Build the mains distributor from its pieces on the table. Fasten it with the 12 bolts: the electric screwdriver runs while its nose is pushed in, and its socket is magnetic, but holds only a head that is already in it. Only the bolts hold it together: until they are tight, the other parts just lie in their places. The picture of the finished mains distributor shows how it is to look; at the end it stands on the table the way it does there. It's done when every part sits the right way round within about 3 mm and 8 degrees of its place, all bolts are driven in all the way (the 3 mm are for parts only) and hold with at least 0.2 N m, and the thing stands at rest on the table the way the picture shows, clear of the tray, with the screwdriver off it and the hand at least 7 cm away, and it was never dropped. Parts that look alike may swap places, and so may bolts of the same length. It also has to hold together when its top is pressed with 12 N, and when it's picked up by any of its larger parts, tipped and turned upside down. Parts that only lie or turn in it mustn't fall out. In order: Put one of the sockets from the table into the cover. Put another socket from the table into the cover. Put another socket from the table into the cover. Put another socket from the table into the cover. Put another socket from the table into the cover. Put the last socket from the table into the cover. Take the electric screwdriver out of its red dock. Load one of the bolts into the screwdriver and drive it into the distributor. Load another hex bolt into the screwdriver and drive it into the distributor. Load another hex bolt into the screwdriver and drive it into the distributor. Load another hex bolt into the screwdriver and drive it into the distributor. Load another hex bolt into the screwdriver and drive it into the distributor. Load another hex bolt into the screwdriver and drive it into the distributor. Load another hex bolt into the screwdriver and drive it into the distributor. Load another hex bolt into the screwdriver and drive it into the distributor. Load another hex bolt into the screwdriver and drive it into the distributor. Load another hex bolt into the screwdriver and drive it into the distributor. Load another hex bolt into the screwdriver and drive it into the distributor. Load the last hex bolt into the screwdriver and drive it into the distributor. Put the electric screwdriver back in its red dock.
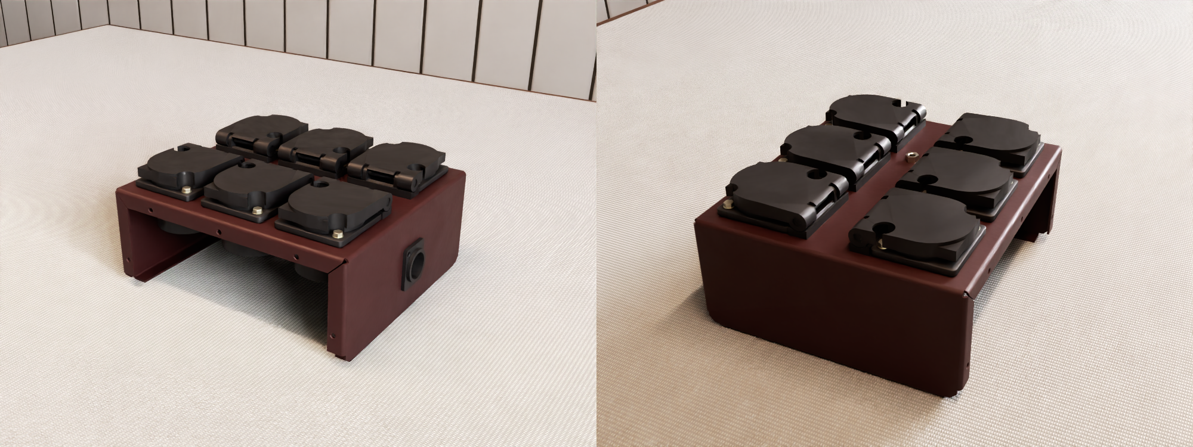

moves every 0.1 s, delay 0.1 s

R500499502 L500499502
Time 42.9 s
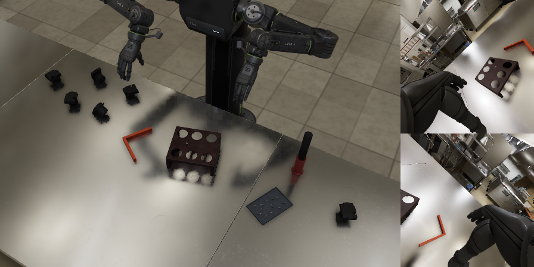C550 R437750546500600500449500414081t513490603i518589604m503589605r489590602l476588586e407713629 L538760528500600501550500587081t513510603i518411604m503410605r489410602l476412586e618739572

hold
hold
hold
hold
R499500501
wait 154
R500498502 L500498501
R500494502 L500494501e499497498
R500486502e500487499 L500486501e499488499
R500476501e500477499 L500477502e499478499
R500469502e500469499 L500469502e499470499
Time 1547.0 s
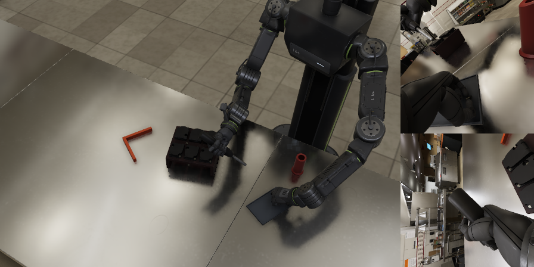C550 R514772465500470405425563480000t529553587i516530559m504529559r493526556l482525553e551790581 L575830451506599510585500447003t515472590i515449592m505464562r491466555l482467550e643759476

Rt499503498 Lt500495500i501505500
Rt499504498l500510484 Li501505500
Lt500497500i501505500
Rt499504498 Lt500497500
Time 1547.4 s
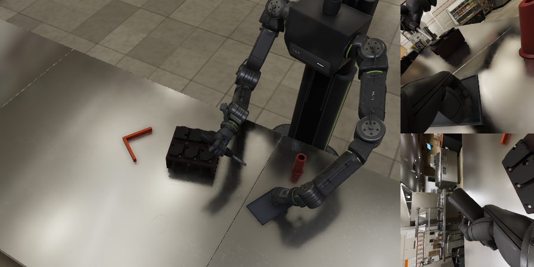C550 R514773465500470405425563480000t529554586i516530559m505529559r492525555l482525553e551790581 L575830451506599510585500447000t515467590i516454592m505464562r491466555l482467550e643759476

Ri502507489 Lt500501499i500501499
Lt500498498i500502498m500500499r500500499l500500499
Rt499503498 Li500503498m500500498r500500498l500500498
Rt499501499 Lt501496499m500500497
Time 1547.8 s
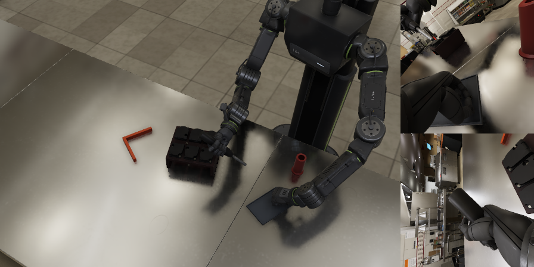C550 R514773465500470405425563480000t530554586i517530559m505529559r492525555l482525553e551790581 L575830451506599510585500447000t514467590i516456591m505464562r491466555l482467550e643759476

Lt501496499m500500497r500500498l500500498
Rr499511488 Lt501497499i501504498m500500497r500500498l500500498
Lm500500497r500500498
Ri501508489 L501498501r500500498l500500498
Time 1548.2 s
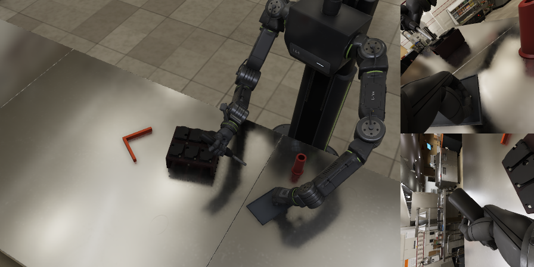C550 R514772465500470405425563480000t530553586i517530559m505529559r492525555l482525553e551790581 L575830451506599510585500447000t515467590i516456591m505464558r491466552l482467547e643759476

Rl499510485 L501496501i500503498m500500498r500500498
L501495502t500498499m500499498l500499498
L500493502i500502499m500499499r500499499l500499499
L500493502t500499499
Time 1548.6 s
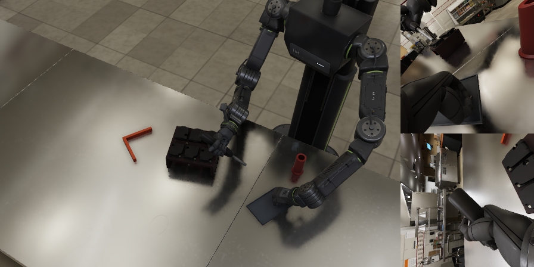C550 R514773465500470405425563480000t530553586i517530559m505529559r493525555l482525553e551790581 L575829451507599510585500447000t515467590i516456591m505463555r492466550l482467545e644758476

L500494502m500500501
Ri500508489 L501496502l500500501
hold
Lt500498500m500500501r500500501
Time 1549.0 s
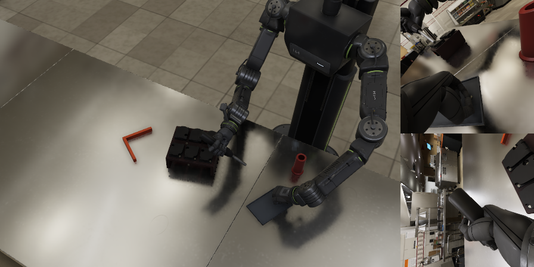C550 R514773465500470405425563480000t530553586i517530559m505529559r493525555l482525553e551790581 L575828451506599510585500447000t515467590i516456591m505463556r492465550l482466545e644758475

hold
hold
Rt499503499
hold
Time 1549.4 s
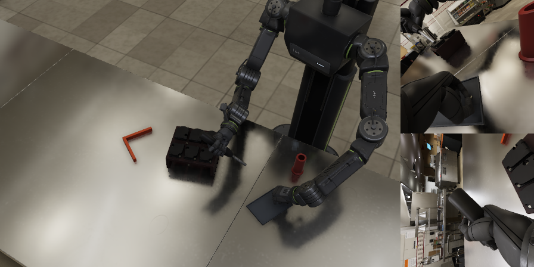C550 R514773465500470405425563480000t529553586i516530559m505529559r493525555l482525553e551790581 L576828451506599510585500447000t515467590i516456592m505463556r492465550l482466546e645758475

Lm500500501
Rt499503498i501507489
Rt499504498
hold
Rt499503498
Rt499502499
Rt499501499i502507489
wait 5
Ri501508489
hold
hold
hold
hold
Rm500509491
hold
Ri500508489
hold
hold
hold
Rt499503499
Rt499503498
hold
Rt499503498i501507488m499509490
Rt499503498
hold
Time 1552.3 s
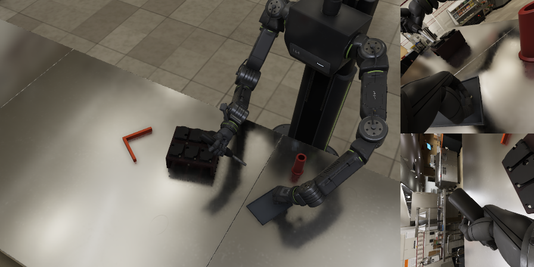C550 R514773465500470405425563480000t529554586i516530559m504529559r493525555l482525553e551790581 L576828451506599510585500447000t515467590i516456592m505463557r492465550l482466546e645758475

Rt499502499
hold
Rm500509490
Rt499501499 L500494502500499500500
Ri502508489 L499486503500497500500
L497483505501493500500
L494485508503487501500
L491489510504482501500
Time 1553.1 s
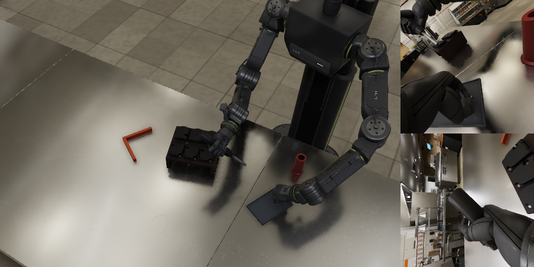C550 R514773465500470405425563480000t529553586i517530559m504529559r493525555l482525553e551790581 L575825452506599511586500450000t515467590i516456592m505463557r492465550l482466546e647756474

L489492512505478501500
L488493513506477501500
Ri501508489 L488493514506476501500e512493497
L488492515506476501500
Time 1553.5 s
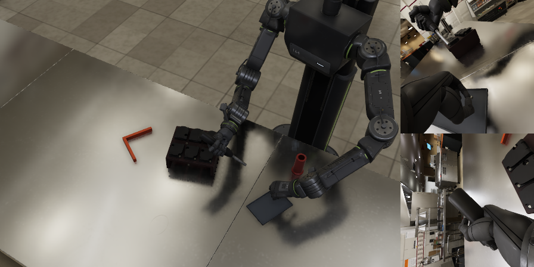C550 R514773465500470405425563480000t529553586i517530559m504529559r493525555l482525553e551790581 L572822455503598517596503471000t515467590i516456592m505463557r492465550l482466546e652755474

L488492514505476501500
L488492514506476501500
L489493514506476501500
L490494514507476502500
